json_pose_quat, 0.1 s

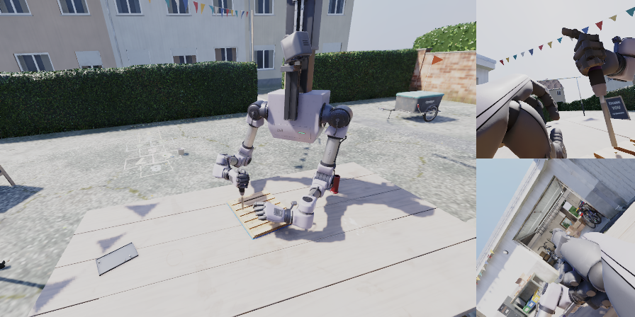R 368 -69 230, -44 90 6, 90 43 8, 0, tips 55 99 78, 21 35 64, 5 31 58, -11 29 54, -27 36 66. L 444 -26 84, 7 -87 -49, -51 39 -77, 3, tips 16 -34 108, 22 -59 109, 5 -44 74, -11 -40 66, -27 -38 59. Base. Camera 1167 379 734, -76 -51 -41, -54 84 -5
{"right": {"position": [0.368, -0.069, 0.230], "rotation": [0.601, -0.340, -0.595, -0.411], "gripper": 0.000, "thumb": [0.055, 0.099, 0.078], "index": [0.021, 0.035, 0.064], "middle": [0.005, 0.031, 0.058], "ring": [-0.011, 0.029, 0.054], "little": [-0.027, 0.036, 0.066]}, "left": {"position": [0.444, -0.026, 0.084], "rotation": [0.107, 0.247, -0.826, 0.495], "gripper": 0.003, "thumb": [0.016, -0.034, 0.108], "index": [0.022, -0.059, 0.109], "middle": [0.005, -0.044, 0.074], "ring": [-0.011, -0.040, 0.066], "little": [-0.027, -0.038, 0.059]}, "base": [0.000, 0.000, 0.000]}

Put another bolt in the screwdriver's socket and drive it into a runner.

{"right": {"position": [0.368, -0.070, 0.243], "rotation": [0.600, -0.341, -0.596, -0.410], "thumb": [0.055, 0.100, 0.078], "index": [0.021, 0.037, 0.061], "middle": [0.005, 0.036, 0.056], "ring": [-0.011, 0.031, 0.051], "little": [-0.027, 0.037, 0.065]}, "left": {"position": [0.444, -0.026, 0.083]}}
